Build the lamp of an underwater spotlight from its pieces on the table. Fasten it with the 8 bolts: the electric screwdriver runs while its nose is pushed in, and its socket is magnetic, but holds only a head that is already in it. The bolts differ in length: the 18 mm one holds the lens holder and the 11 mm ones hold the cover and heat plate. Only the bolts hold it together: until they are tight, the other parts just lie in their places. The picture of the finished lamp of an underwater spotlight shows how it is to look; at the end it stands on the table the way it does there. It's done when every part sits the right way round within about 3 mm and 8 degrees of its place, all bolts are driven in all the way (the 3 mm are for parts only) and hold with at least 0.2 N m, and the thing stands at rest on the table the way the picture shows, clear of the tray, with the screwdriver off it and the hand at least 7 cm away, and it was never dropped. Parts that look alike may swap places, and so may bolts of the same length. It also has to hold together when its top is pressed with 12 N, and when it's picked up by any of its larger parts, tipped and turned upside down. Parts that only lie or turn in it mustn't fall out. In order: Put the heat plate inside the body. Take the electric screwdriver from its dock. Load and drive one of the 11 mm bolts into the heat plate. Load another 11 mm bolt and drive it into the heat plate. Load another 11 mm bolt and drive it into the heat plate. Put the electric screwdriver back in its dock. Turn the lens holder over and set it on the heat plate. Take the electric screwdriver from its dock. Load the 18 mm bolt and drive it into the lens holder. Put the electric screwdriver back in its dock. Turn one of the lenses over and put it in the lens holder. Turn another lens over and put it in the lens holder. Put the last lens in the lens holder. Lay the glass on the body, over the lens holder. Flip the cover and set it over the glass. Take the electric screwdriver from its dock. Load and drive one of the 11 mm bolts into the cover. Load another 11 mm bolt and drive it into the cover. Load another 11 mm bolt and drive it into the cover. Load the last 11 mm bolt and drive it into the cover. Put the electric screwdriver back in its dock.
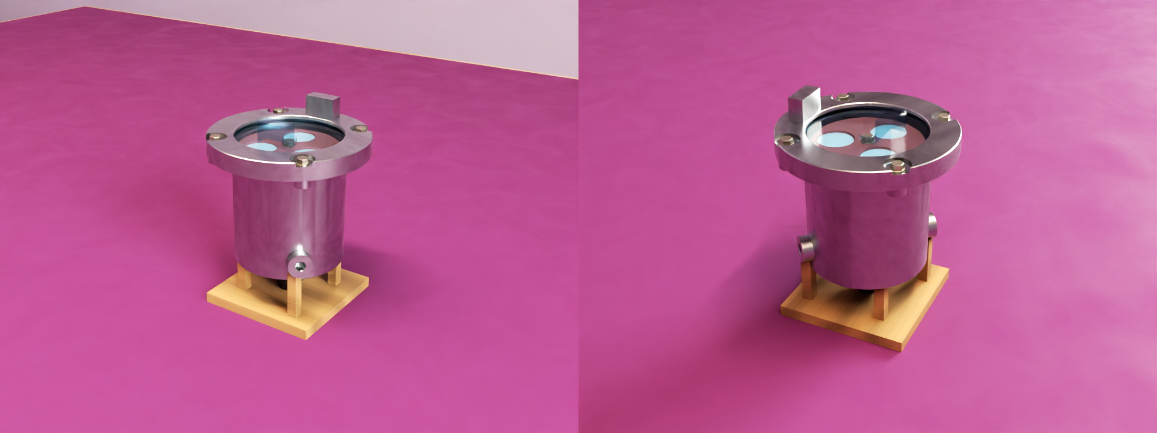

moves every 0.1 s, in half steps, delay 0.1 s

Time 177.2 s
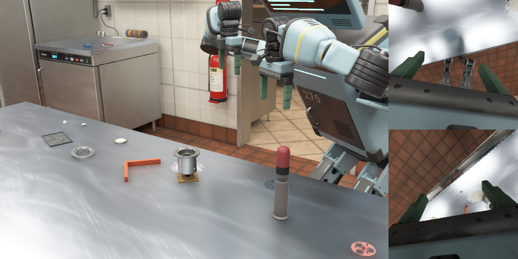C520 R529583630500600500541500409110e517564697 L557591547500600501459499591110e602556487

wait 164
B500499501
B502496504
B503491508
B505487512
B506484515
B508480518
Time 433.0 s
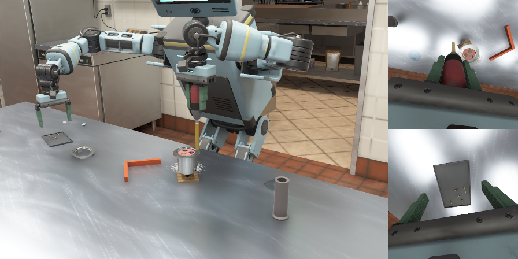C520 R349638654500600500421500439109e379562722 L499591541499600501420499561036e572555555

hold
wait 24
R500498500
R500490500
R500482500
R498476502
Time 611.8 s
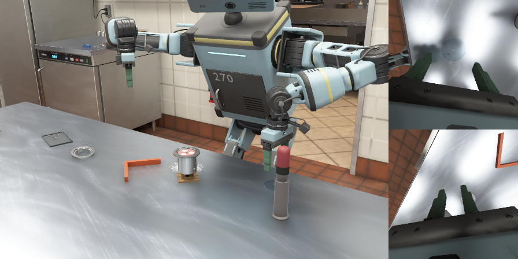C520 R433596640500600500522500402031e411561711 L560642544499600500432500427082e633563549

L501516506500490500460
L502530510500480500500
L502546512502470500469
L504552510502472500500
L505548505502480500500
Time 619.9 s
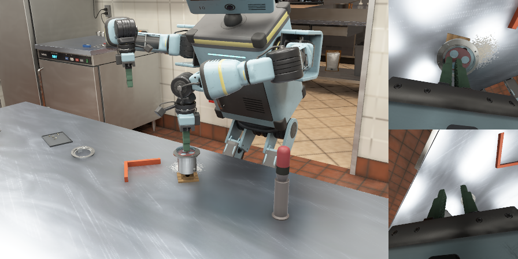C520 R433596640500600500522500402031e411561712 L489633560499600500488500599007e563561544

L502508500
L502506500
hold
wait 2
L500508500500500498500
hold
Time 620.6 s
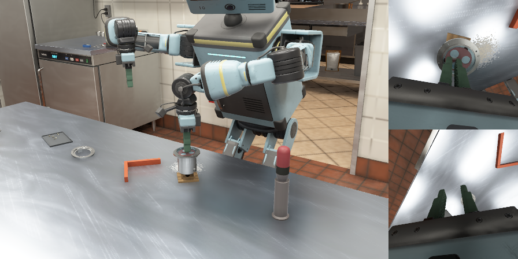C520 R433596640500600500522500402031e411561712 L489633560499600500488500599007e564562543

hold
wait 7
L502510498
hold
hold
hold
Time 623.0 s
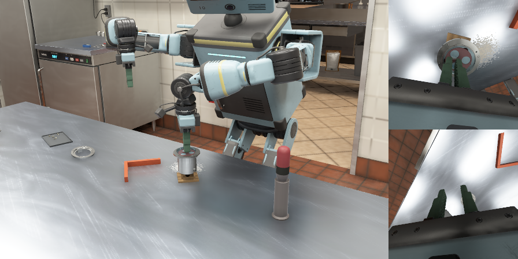C520 R433596640500600500522500402031e411561711 L489633560500600501487499599007e563562544

hold
L500502502500502500500
L500502502500504500500
hold
L499502504500500500500
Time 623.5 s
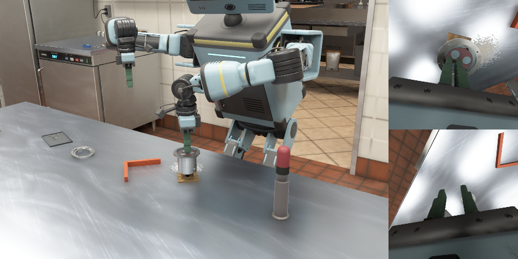C520 R433596640500600500522500402031e411561711 L490634560500600500488499599007e563562543

L496502503
L496500503500498500500
hold
L498500500
L498502500
hold
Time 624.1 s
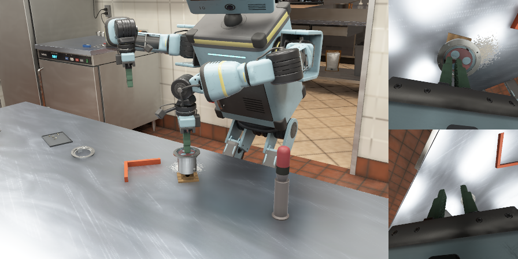C520 R433596640500600500522500402031e411561711 L489634560500600500487500599007e563562544

L500502502
L500502502500502500500
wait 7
L500502502500500500514
L500502502500500500511
hold
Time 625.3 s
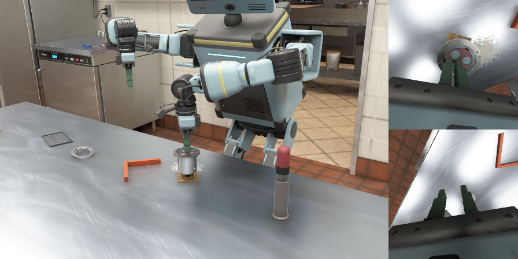C520 R433596640500600500522500402031e411561712 L490634560500600500487500599012e563562544

hold
hold
L500492498
L498482498
L500470498
L500462500
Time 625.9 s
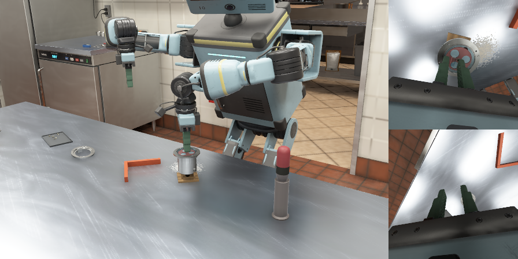C520 R433596640500600500522500402031e411561712 L489632560500600500487500599018e563561544

L500464500
L500474500
L500486498
hold
hold
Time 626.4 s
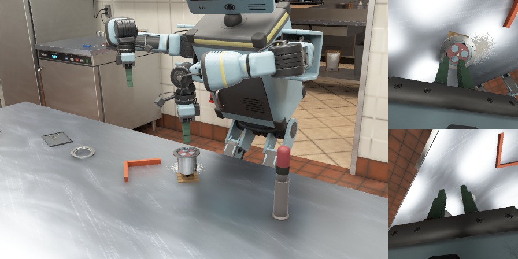C520 R433596640500600500522500402031e411561712 L489624560500600500487500599018e564558544

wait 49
R500500500500500500503
R496506499500502500500 L508496499500496500500
R485514494500508500511 L518492497500488500500e517486495
R470528489500516500500e500510498 L536482494500474500500
R453542483502522500513 L557472489500460500500
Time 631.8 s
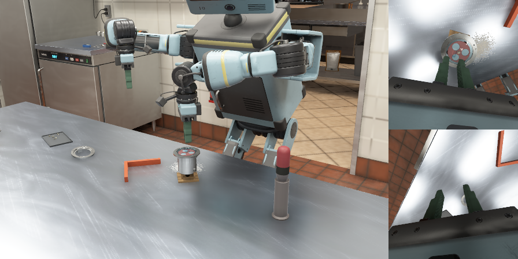C520 R431598639500600500519500402045e410562711 L491624559500600500483500599018e566557543

R438554477500528500500 L572464485500448502500
R427566473500534500514 L586468482502440500500
R423568472500536502500 L588458482500438500500
R423572472500536502513 L588456482500438500500
R425572471498536502500 L590458482502438498500
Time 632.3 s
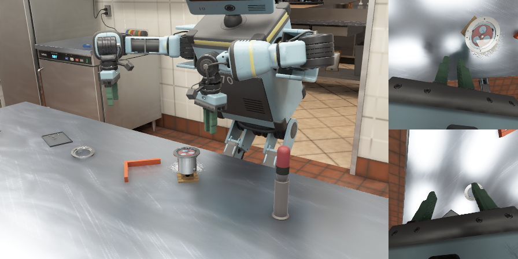C520 R414613633501600501492501400072e410567709 L511615555499600500438499579018e587551540

R426570469498536502513 L590458482502436498500e595482511
R426568469500536500500e498516464 L590456482500436500500
R426566469500534500508 L591456484500438500500
R433560472498532502500 L587460484500440498500
R448558478500526502500 L579470486502444498500
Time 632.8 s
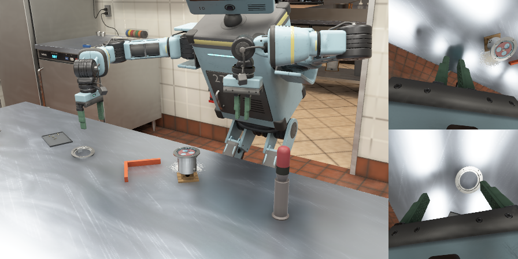C520 R394632625501600500459501409105e409573700 L536602551498600500405498530018e614547544

R465542483500516502500 L561474488500458500500
R482526491498508500500 L541484493500474500500
R493514497498504500500 L522492497500486498500
R498504498498502500504 L508498499500494498500
L500500500
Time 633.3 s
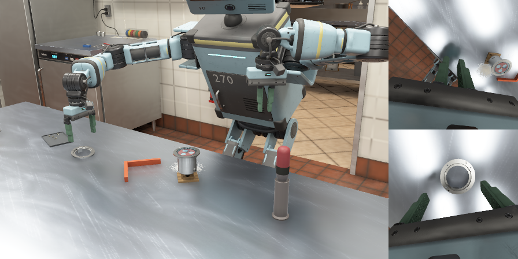C520 R385642621501600500446500416105e410577694 L551597548499600500400499496018e628549548

R500500500500500500497
hold
hold
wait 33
R500502500502502502500
R500510498505510503500
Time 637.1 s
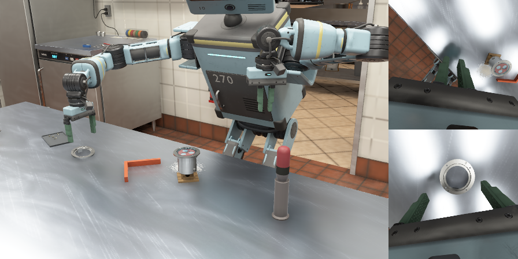C520 R385642621501600500446500416106e410577694 L551597548499600500400499495018e628549548

R499522494507520507500
R496540490510534511500
R498550488510542513500
R498552490510536513500
R499544494507524509500
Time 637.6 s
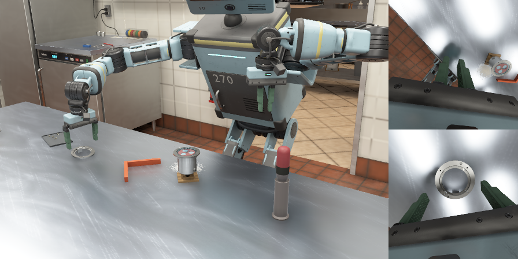C520 R385650620494600508427501431106e411580687 L551597548499600500400499495018e628549548

R500532498503512506500
R500520500
R500512500
hold
hold
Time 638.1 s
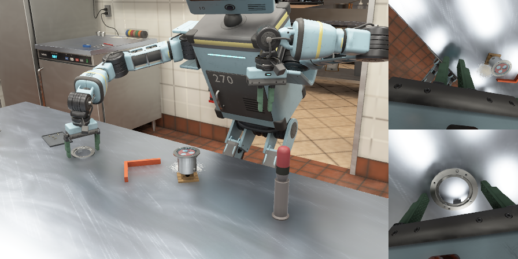C520 R385658619491599512420500440106e412584683 L551597548499600500400499495018e628549548

hold
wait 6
R500500500500500500460
R500500500500500500460
R500500500500500500460
R500500500500500500490
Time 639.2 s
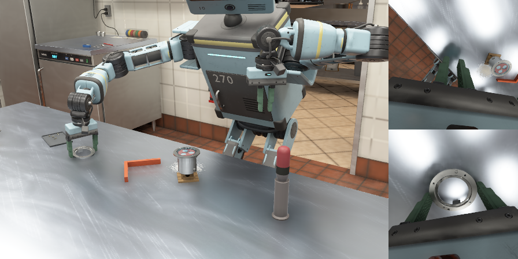C520 R385658619491599512420500440090e412584683 L551597548499600500400499495018e628549548

R500500500500500500490
R500500500500500500490
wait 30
R500494500 L496500503503506504500
R500486500 L489502508505514507500
R504470497498502498500 L480504515510526515500
R514456496495506495500 L470506527514540524504
R537450488490514485500 L461508533514550534500
